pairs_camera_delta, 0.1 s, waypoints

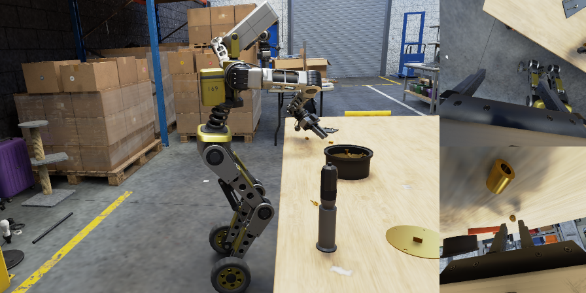R 509 -53 1600, 63 70 -35, 67 -25 70, 24. L 271 -443 1952, 6 96 28, 5 28 -96, 110. Base. Camera 467, -6 -96 -28

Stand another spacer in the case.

R: position x=+9 y=+9 z=-5 rotation rx=+0.2 ry=+0.2 rz=+0.4 | L: position x=+1 y=+0 z=+0 rotation rx=+0.1 ry=+0.2 rz=+0.2 | base forward=+0 left=+0 turn_left=+0.0
